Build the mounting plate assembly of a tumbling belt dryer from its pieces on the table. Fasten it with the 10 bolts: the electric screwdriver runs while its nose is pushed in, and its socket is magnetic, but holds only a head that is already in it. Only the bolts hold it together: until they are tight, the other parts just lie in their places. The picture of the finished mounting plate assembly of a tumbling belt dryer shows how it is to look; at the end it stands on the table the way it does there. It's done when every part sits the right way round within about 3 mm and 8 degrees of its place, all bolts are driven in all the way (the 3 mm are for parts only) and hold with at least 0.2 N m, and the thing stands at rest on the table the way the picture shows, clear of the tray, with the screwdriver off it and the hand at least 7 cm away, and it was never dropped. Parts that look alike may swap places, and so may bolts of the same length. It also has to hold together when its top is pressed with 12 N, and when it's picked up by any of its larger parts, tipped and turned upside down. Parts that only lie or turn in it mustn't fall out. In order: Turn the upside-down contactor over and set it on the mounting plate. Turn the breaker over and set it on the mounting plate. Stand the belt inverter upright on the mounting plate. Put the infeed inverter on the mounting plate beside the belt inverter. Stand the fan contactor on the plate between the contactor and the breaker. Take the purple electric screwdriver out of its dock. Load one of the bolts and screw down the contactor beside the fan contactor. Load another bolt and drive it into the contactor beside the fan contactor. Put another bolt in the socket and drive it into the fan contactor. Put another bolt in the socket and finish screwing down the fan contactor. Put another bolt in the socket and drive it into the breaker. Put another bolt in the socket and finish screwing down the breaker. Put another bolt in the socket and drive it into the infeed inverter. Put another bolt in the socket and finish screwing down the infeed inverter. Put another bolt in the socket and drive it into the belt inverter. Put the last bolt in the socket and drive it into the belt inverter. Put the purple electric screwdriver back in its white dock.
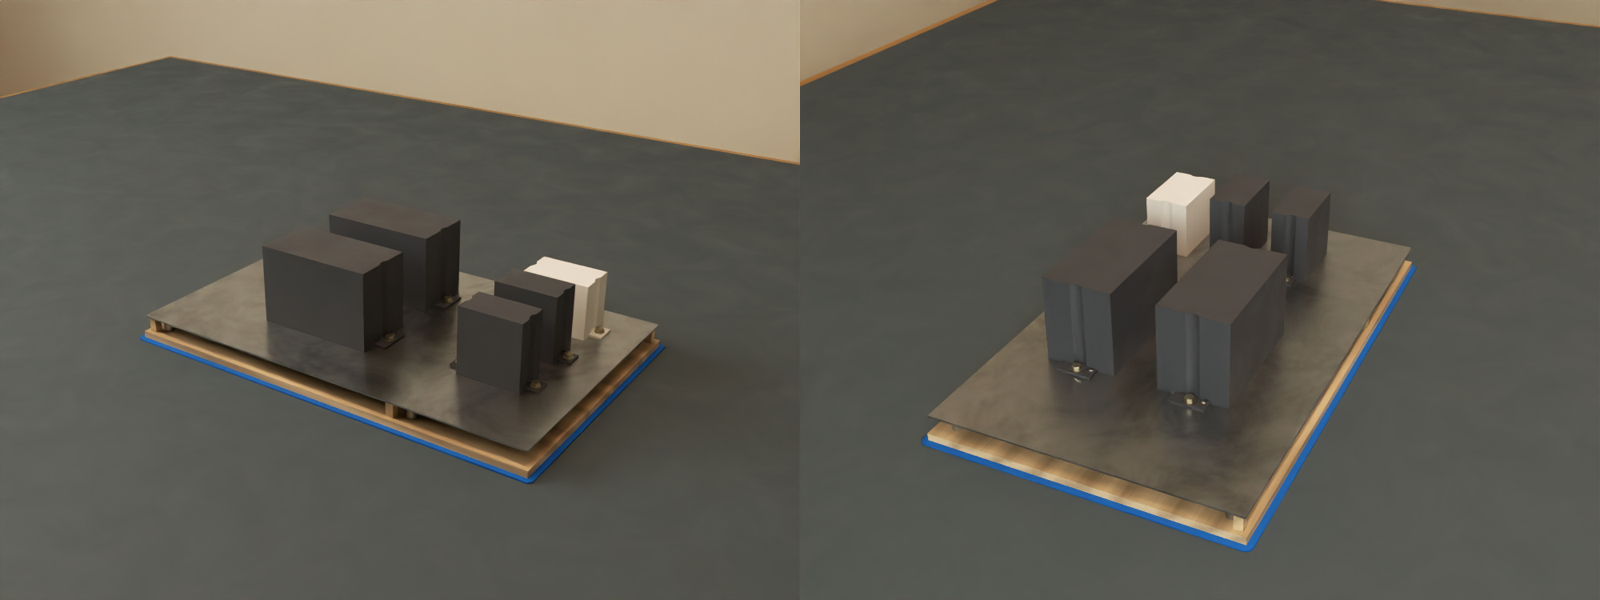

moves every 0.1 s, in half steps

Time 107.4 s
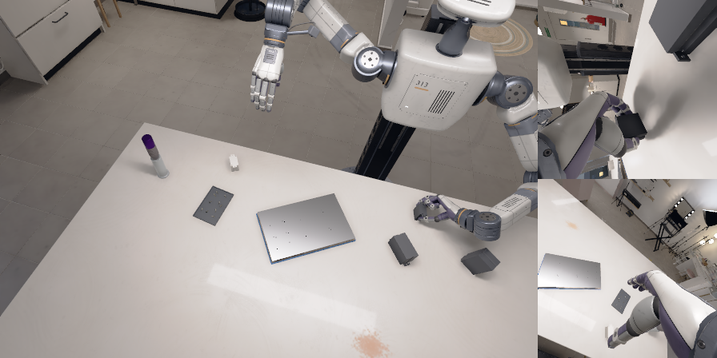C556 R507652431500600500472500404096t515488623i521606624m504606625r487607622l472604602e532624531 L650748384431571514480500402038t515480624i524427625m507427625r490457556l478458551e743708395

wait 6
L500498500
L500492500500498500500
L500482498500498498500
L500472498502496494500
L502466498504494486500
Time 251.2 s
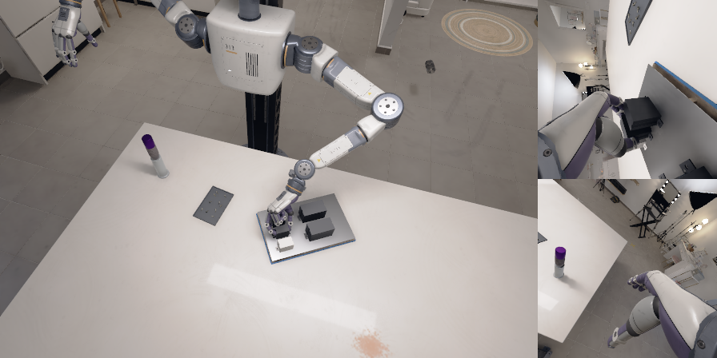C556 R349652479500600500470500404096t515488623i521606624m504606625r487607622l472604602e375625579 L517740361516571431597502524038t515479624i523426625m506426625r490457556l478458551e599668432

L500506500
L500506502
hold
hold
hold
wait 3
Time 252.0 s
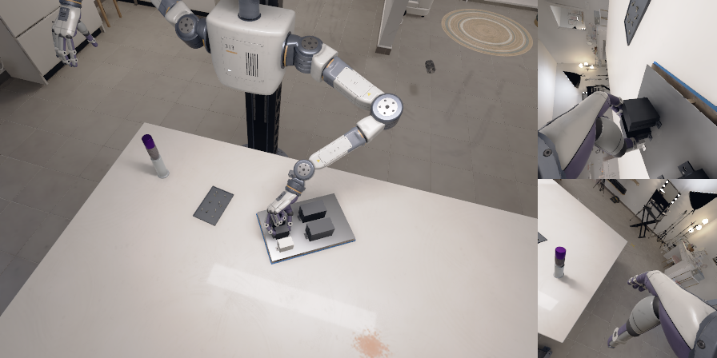C556 R349652480501600500470500404096t515488623i521606624m504606625r487607622l472604602e375625579 L517741361516571431597502524038t514479624i523426625m506426625r490457556l478458551e599668432

Lt504472492
hold
hold
hold
hold
hold
hold
hold
Lt505472492
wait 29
Lt505472492
hold
hold
hold
hold
hold
hold
hold
hold
hold
hold
hold
hold
hold
hold
Lm500512497
hold
hold
hold
hold
hold
Lt505472492
hold
hold
hold
hold
hold
hold
hold
hold
hold
hold
hold
hold
hold
hold
hold
hold
hold
Lt506472492
hold
hold
hold
Lt505472492
hold
hold
hold
hold
hold
Lm499513496
hold
hold
hold
hold
hold
hold
hold
hold
hold
hold
hold
hold
hold
hold
hold
hold
hold
hold
hold
hold
hold
hold
hold
Lm500513496
hold
hold
hold
hold
hold
hold
hold
hold
hold
hold
hold
hold
hold
hold
hold
hold
hold
Lt503484496i499509498m500507498
Lt500499500i500501500m500501500
Lt500502500i500498500m500498500
Lt500504500i500496500m500496500
Lt501509500i500491500m500491500r500501502l500501501
L500500500t501511500i500489500m500490500r500502503l501502503
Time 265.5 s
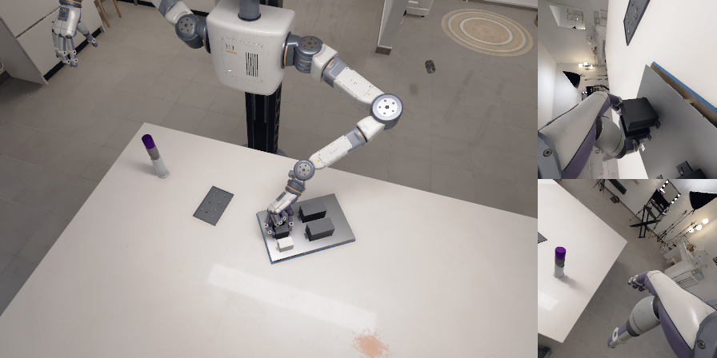C556 R349652479500600500470500404096t515488623i521606624m504606625r487607622l472604602e375625579 L517741361516571432597501524049t515485624i523421625m507421625r490457556l478458551e599668432

Lt500507500i500494500m500494500r500502507l501502505
Lr500500504l500501503
Lr500501503l500500502
Lr500500502l500500502
Lt500499500
Lr500500502l500500502
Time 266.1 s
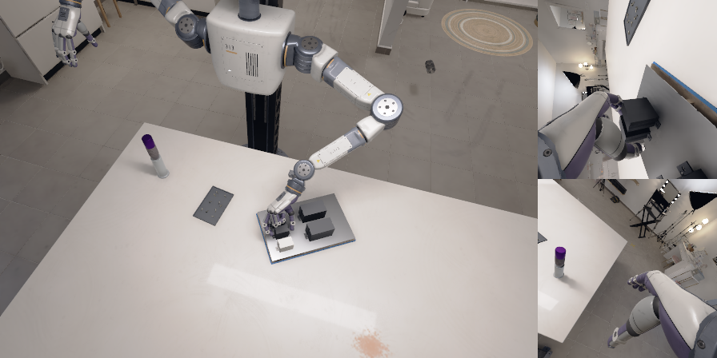C556 R349652479500600500470500404096t515488623i521606624m504606625r487607622l472604602e375625579 L517741361516571431597502524062t515492624i523415625m507415625r490459564l478460557e599668432

L500496500r500500502l500500502
L500488500
L500478502r500501501
L500464502r500501501
L496450504504500502500t500511500i501490500m500489500e506466502
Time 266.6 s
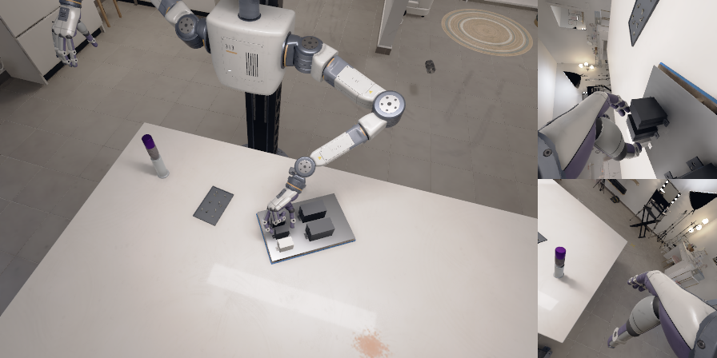C556 R349652479500600500470500404096t515488623i521606624m504606625r487607622l472604602e375625579 L517736362515571432597502524062t515492624i523414626m507415625r490460566l478460559e600666433

L488442510510500504500t500520499i501479499m500479500
L476440516518498508500t500518499
L462442526528498512500t500511498l501501501
L448444531538496516500
L438444537546496521500t500501500
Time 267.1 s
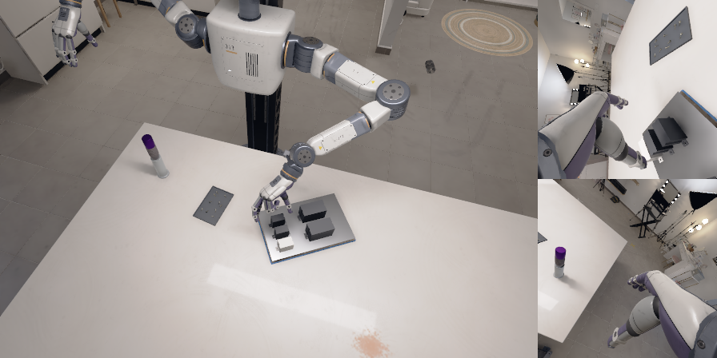C556 R349652479500600500470500404096t515488623i521606624m504606625r487607622l472604602e375625579 L508721368509586450596506526096t515512623i524395625m507394625r490460566l479461560e599655431

L433446543552496523500e470446478
L431448545554496525500
L431450545554496525500
L433450547554496525500
L433452547554496525500
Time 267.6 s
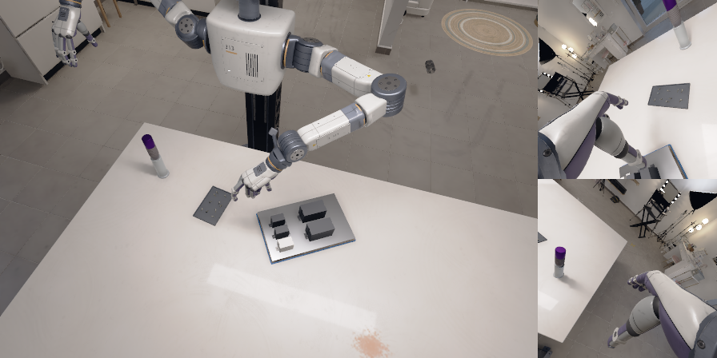C556 R349652479501600500470500404096t515488623i521606624m504606625r487607622l472604602e375625579 L491709381490599493593512534096t515512623i524395625m507394625r490460566l479461560e592646426

L431452545554496527500
L431452545554498525500
L431454547554500525500e468514476
L431456547554502525500
L431456545554504525500
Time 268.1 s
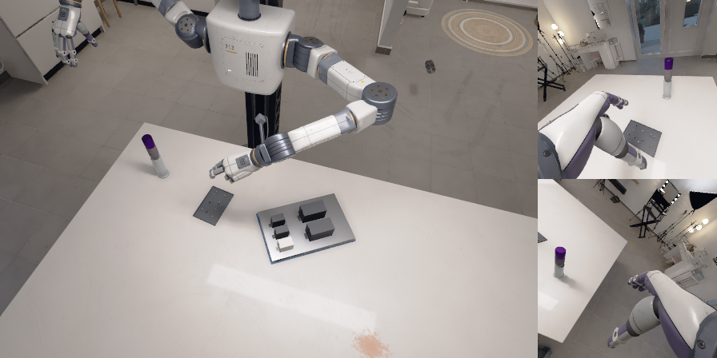C556 R349652479500600500470500404096t515488623i521606624m504606625r487607622l472604602e375625579 L472697395470588537591514540096t515512623i524395625m507394625r490460566l479461560e584649420

L429456547554506525500
L429456547552508525500
L429460547552508525500
L431464549554508523500e452580481
L433466549554508523500e450600487
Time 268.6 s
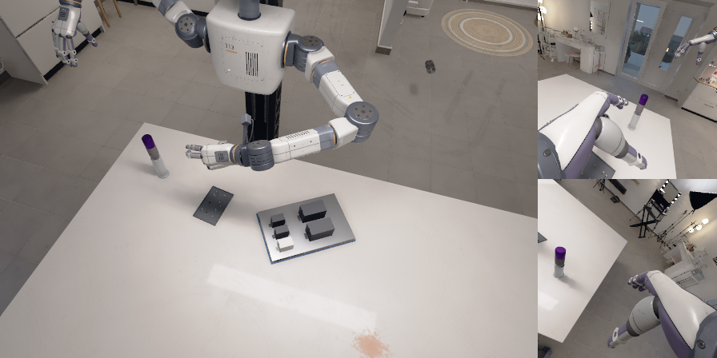C556 R349652479500600500470500404096t515488623i521606624m504606625r487607622l472604602e375624580 L454685409460554574591513540096t515512623i524395625m507394625r490460566l479461560e573662414

L433466549554508525500e444610493
L431464549552508525500e438610499
L427460551552506523500e428610509
L429462549548506523500e424606519
L439466543542506521500e426594525
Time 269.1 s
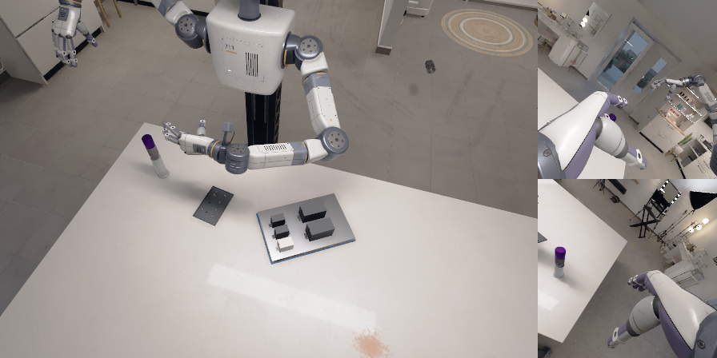C556 R349652479501600500470500404096t515488623i521606624m504606625r487607622l472604602e375625579 L437673422459509591591514540096t515512623i524395625m507394625r490460566l479461560e556689414

L452474535536504516500e436580527
L466482526526504510500
L480490516516502506500e472532514
L490494508
hold
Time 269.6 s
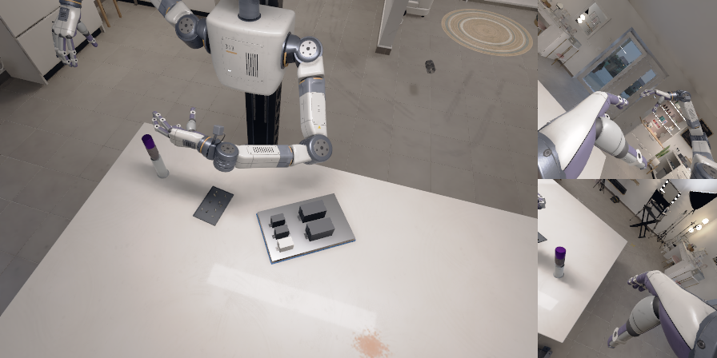C556 R349652479501600500470500404096t515488623i521606624m504606625r487607622l472604602e375625579 L430669427461491592591513540096t515512623i524395625m507394625r490460566l479461560e545702419

hold
hold
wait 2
B500493500
B500480500
B500465501
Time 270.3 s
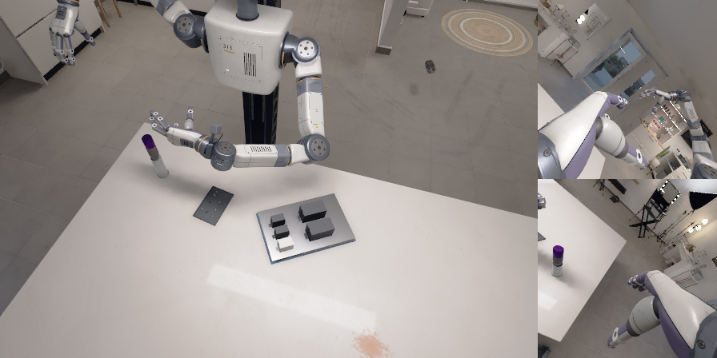C556 R345652481500600500470500404096t515488623i521606624m504606625r487607622l472604602e372625580 L427669428461491591590514540096t515512623i524395625m507394625r490460566l479461560e542701420

B501452501
L490502504 B501445501
B500445501
B500451501
B501461500
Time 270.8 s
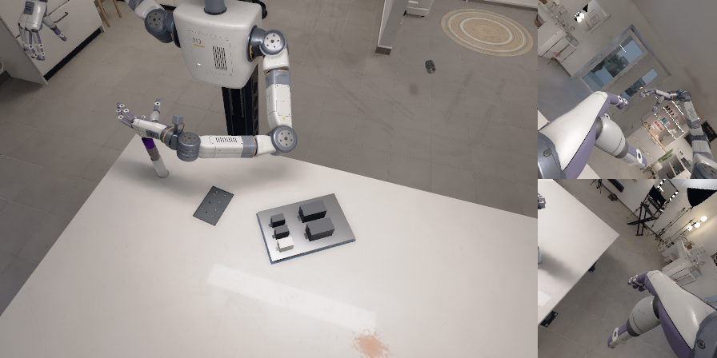C556 R317653489501600500471500404096t515488623i521606624m504606625r487607622l472604602e346625588 L398669437460491591590513540096t515512623i524395625m507394625r490460566l479461560e516702428

B501474500
hold
hold
hold
hold
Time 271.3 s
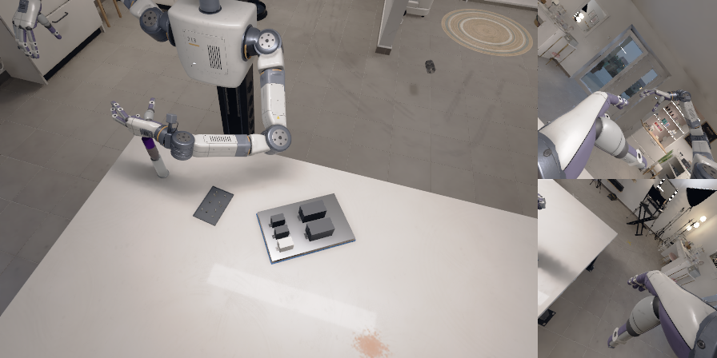C556 R314652489500600500471500404096t515488623i521606624m504606625r487607622l472604602e339625590 L396669437460491591590514541096t515512623i524395625m507394625r490460566l479461560e510702430

hold
hold
hold
hold
hold
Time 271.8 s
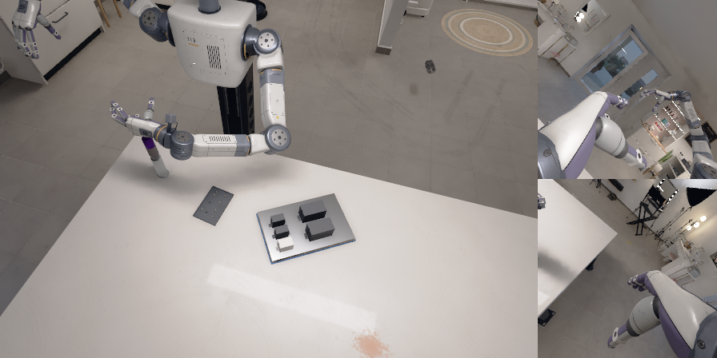C556 R314652489500600500471500404096t515488623i521606624m504606625r487607622l472604602e339625590 L395669438460491591590514541096t515512623i524395625m507394625r490460566l479461560e510702430

hold
hold
hold
Lt501500500
Lt514492502i499503500m499501500
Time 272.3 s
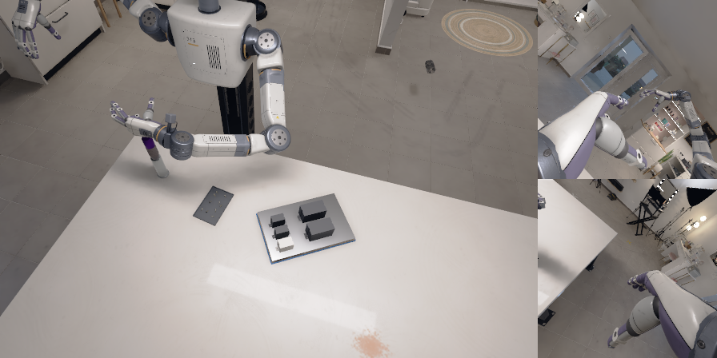C556 R313652489500600500471500404096t515488623i521606624m504606625r487607622l472604602e339625590 L395669438460491591590514541096t516512623i524396625m507394625r490460566l479461560e510702430

Lt544465499i499513498m499505498r500500505l499499502
Lt557434482i499520488m499515492r498489524l497496512
Lt538413461i500520481m499516490r497477532l493486524
Lt508427459i500512483m499513489r497467528l491478525
Lt490457473i500499493r499475515l491477517
